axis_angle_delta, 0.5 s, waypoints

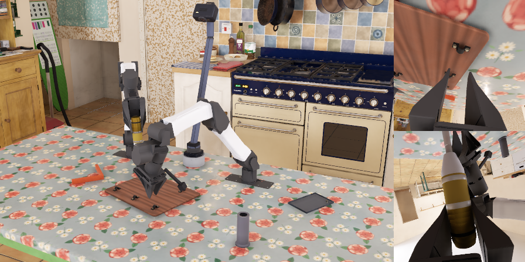R 378 -30 1028, 67 61 -42, -66 75 4, 36. L 467 95 829, -10 -46 -88, 99 -17 -3, 30. Camera 1764 1012 1600, -83 -47 -32, -49 87 -1

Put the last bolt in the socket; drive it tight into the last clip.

right position: -4.3 6.2 1.5; rotation: 0.31 -0.09 0.95 11.7; gripper: 2.6
left position: 0.1 11.4 -0.3; rotation: 0.21 0.04 0.98 16.1; gripper: 1.4
